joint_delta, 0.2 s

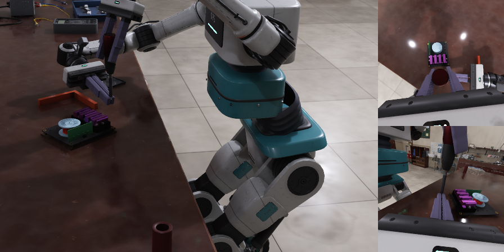R joints 55 28 -56 66 -48 88 -89, 447 -21 56, -43 87 -26, 90 44 0, 1. L joints 130 -1 -108 88 -70 89 -60, 452 -2 194, 33 27 -90, 63 -78 0, 37. Torso joints 222. Base. Camera 589 1675 758, -20 -88 -42, -98 21 4

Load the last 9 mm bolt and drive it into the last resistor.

R499500500501500499500499 L497479491463523525557488
